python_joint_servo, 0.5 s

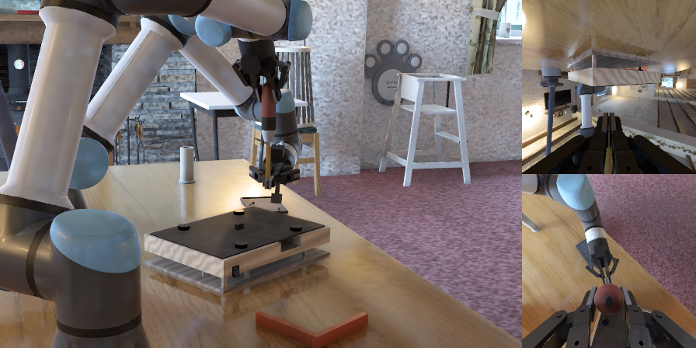R joints 43 23 78 128 90 -3, 514 194 319, 34 33 -88, 72 -70 2, 33. L joints -14 38 94 53 44 8, 533 219 107, -49 -86 -13, 87 -49 -1, 2. Camera -56 -1439 525, 32 92 -22, 95 -32 2
right.servo_j([0.754, 0.399, 1.353, 2.240, 1.562, -0.049])
right.gripper.move(0.033)
left.servo_j([-0.243, 0.670, 1.633, 0.926, 0.770, 0.143])
left.gripper.move(0.002)

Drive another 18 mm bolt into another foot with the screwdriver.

right.servo_j([0.683, 0.396, 1.344, 2.179, 1.357, -0.458])
right.gripper.move(0.023)
left.servo_j([-0.243, 0.671, 1.632, 0.923, 0.770, 0.141])
left.gripper.move(0.000)
